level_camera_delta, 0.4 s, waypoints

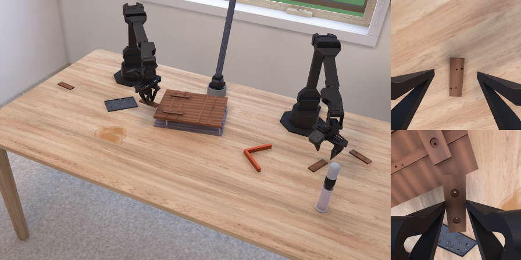R -171 989 1566, 0 100 0, -52 0 -86, 29. L 576 1029 1278, 2 100 2, 59 0 -80, 66. Camera 1085, 2 59 81, 100 -4 0

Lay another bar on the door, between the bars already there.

R588498527500472500490 L500501500
